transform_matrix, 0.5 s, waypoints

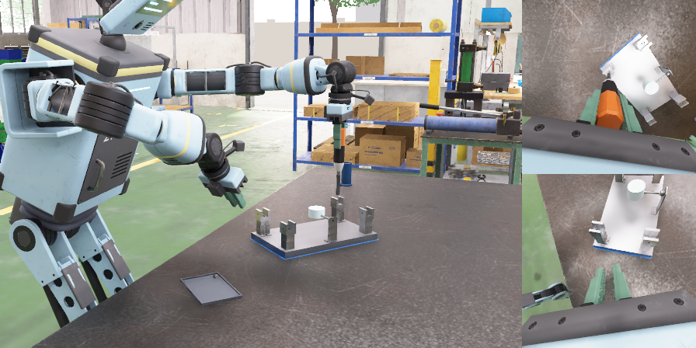R 461 -56 146, 21 58 -78, 94 -34 0, 15. L 675 263 256, 1 0 -100, -15 -99 0, 30. Base. Camera 919 -1448 558, -27 94 -22, 96 27 0
right matrix: 0.270 0.939 0.214 0.461 0.735 -0.345 0.584 -0.056 0.622 0.000 -0.783 0.146; gripper: 0.015
left matrix: 0.989 -0.151 0.006 0.675 -0.151 -0.989 -0.004 0.263 0.006 0.003 -1.000 0.256; gripper: 0.030
base: 0.000 0.000 0.000

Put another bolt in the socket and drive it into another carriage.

right matrix: 0.269 0.939 0.216 0.461 0.733 -0.345 0.587 -0.056 0.625 0.000 -0.780 0.146
left matrix: 0.989 -0.150 0.007 0.675 -0.150 -0.989 -0.004 0.263 0.008 0.003 -1.000 0.240; gripper: 0.000
